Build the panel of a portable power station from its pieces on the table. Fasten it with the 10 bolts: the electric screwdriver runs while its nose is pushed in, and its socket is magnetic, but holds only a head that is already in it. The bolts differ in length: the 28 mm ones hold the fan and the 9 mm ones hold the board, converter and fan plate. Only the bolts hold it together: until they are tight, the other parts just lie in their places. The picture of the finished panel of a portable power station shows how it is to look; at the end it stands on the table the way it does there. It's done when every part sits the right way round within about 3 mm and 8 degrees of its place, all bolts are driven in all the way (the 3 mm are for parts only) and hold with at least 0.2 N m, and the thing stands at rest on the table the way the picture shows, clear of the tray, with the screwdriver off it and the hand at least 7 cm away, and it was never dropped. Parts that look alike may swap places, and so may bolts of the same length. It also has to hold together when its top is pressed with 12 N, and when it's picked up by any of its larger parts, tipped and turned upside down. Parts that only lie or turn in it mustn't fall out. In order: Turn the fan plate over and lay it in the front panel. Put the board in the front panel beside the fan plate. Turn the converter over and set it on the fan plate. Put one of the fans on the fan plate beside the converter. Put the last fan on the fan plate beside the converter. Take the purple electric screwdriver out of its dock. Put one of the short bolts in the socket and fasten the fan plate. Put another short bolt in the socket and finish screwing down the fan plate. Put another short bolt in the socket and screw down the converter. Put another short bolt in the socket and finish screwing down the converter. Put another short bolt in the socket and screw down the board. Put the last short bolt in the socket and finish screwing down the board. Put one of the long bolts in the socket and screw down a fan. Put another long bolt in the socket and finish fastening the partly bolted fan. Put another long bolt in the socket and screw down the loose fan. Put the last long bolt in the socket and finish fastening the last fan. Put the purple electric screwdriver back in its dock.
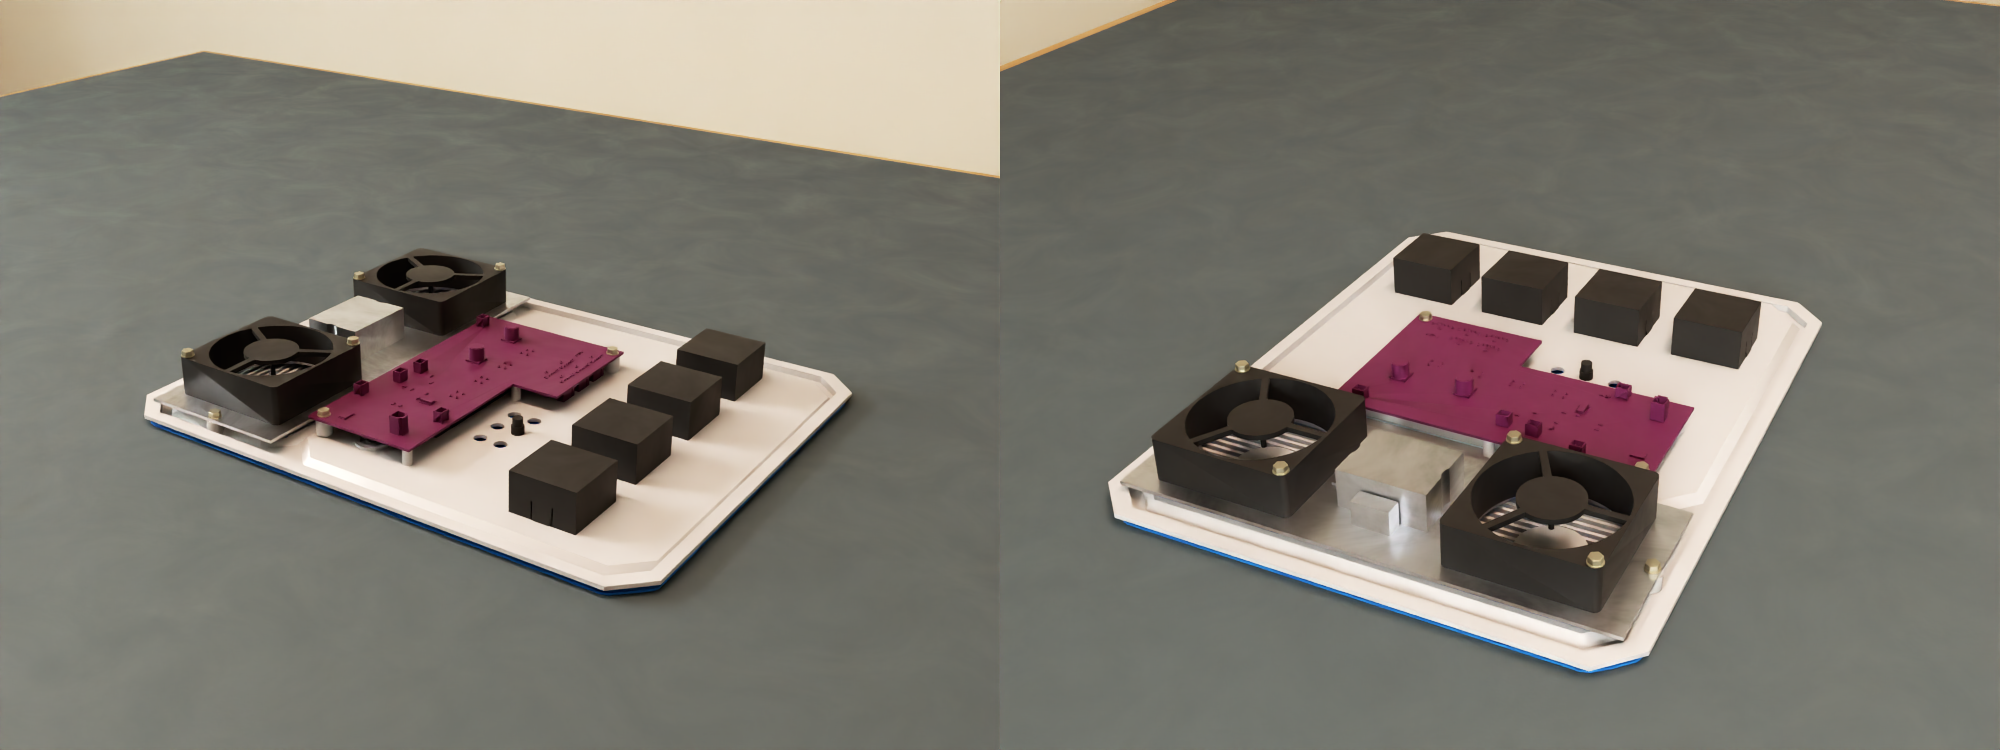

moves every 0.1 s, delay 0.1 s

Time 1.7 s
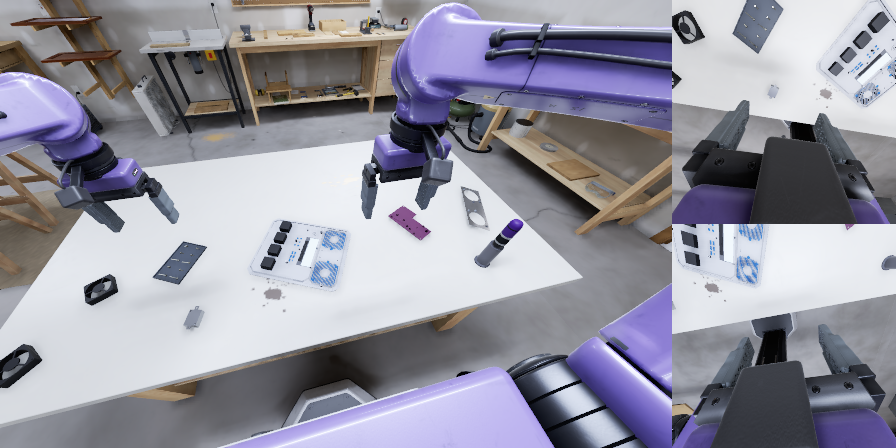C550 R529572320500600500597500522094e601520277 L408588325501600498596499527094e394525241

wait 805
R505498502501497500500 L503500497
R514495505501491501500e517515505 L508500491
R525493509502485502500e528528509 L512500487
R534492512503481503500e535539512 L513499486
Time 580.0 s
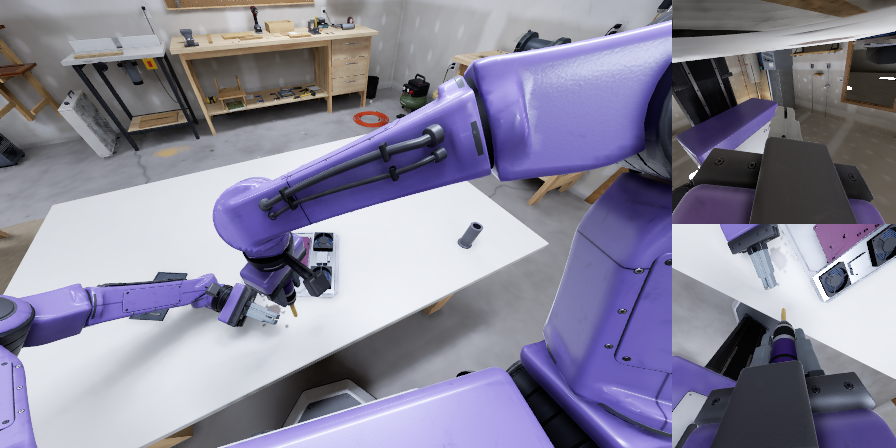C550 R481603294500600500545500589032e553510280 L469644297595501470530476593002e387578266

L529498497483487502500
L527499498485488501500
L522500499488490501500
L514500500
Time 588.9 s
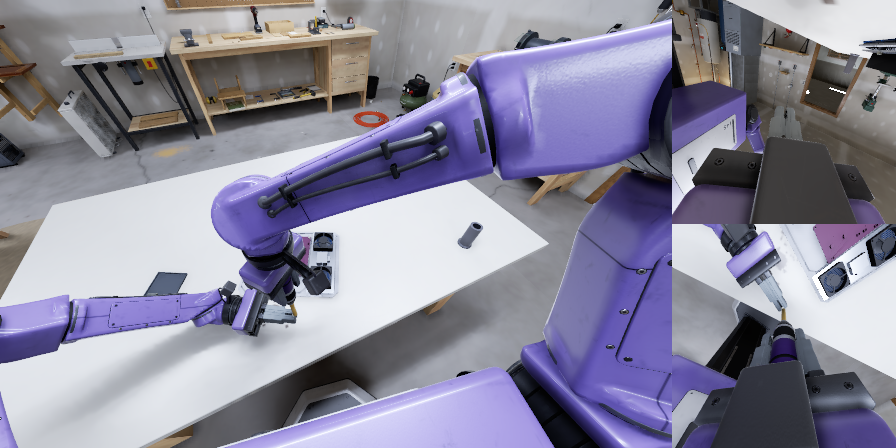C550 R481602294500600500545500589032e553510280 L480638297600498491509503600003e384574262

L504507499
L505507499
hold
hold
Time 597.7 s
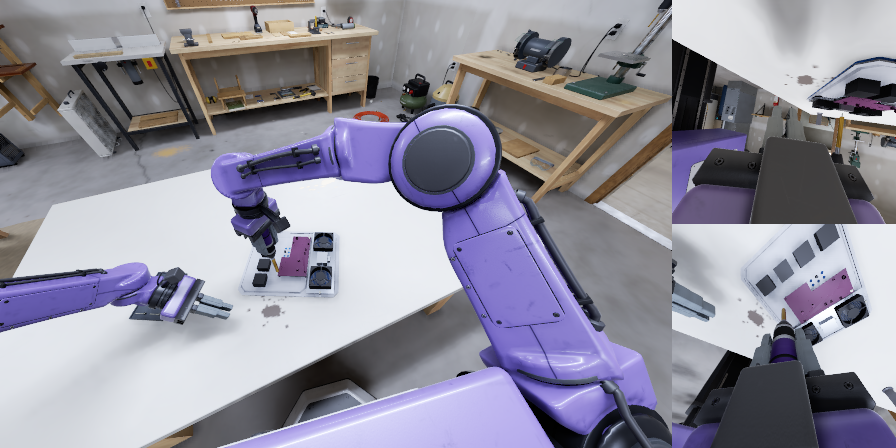C550 R460618332501600500545500589032e530534299 L434645301582557493506503600009e382548249

R499512501 L451507505502500524500
L451506505502500524500
L450506505502500524500
L451505505502500524500
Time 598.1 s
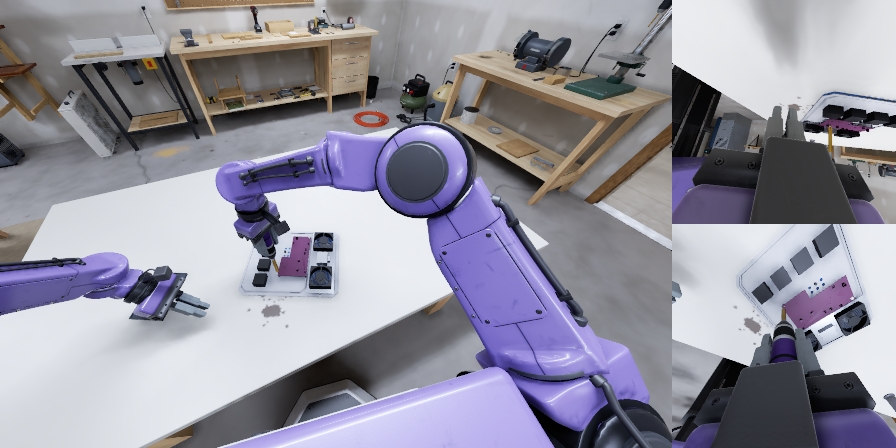C550 R459623334500600500545500589032e528538301 L417647303563578495505502600009e386540249

L451505505502500523500e517484508
L451504506502501523500
L450505506502501524500
L450504506502500524500
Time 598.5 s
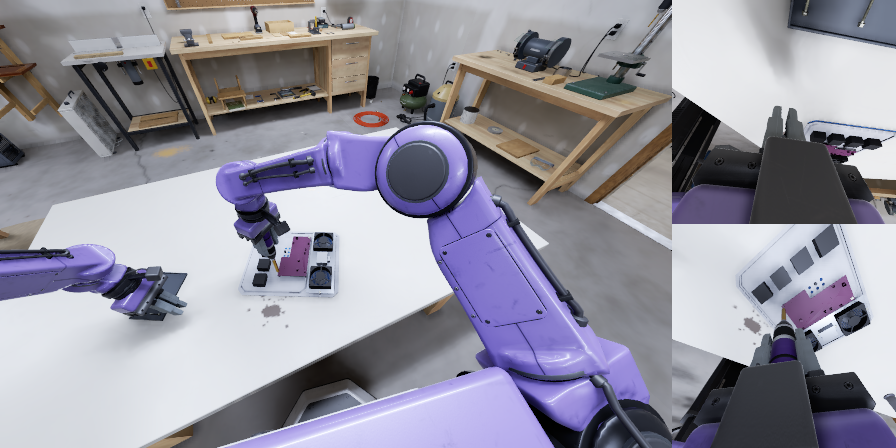C550 R459623335500600500545500589032e528538301 L400649304540592497504501600009e392534252

L451504506502500524500
L452504505502500523500
L457509505502500521500
L464514504502500517500
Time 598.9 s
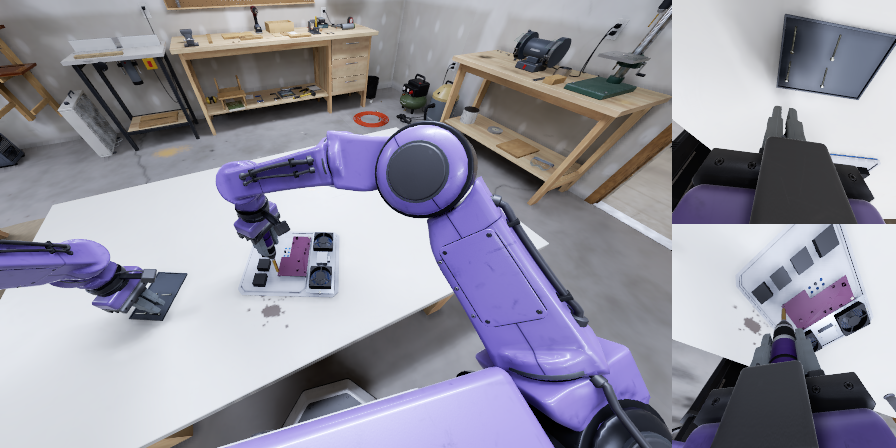C550 R459623335500600500545500589032e528538301 L382651306513599499504501600009e399530258

R500499500 L478519502502500511500
L489521500501500506500
L497516499
hold
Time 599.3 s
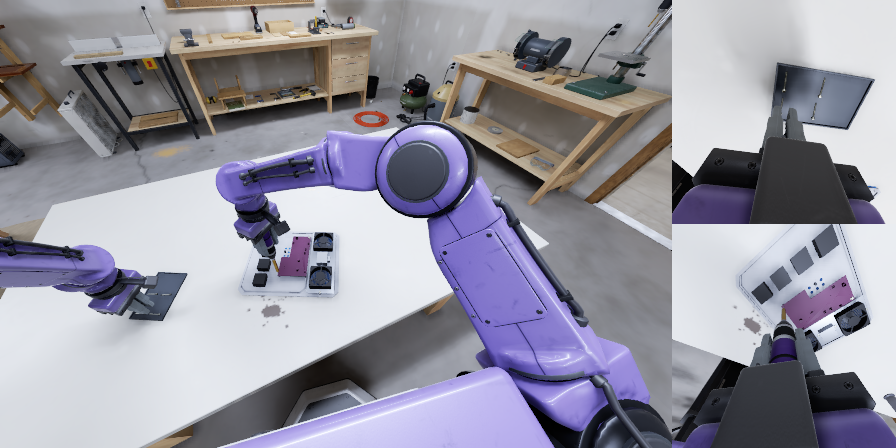C550 R459623335500600500545500589032e528538301 L372656307497600501504499600009e402533264

hold
hold
hold
hold
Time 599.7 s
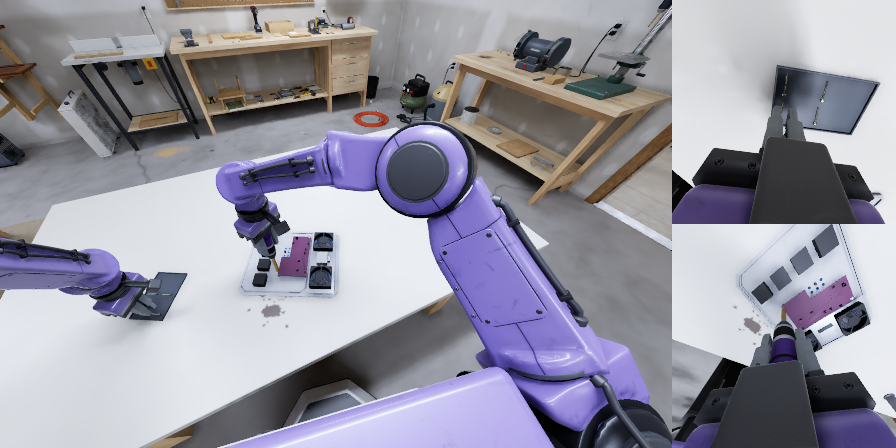C550 R459623335500600500545500589032e528538301 L372659307496600501504499600009e402535265

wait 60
R500501500
R500504500
R500506501
R500506501
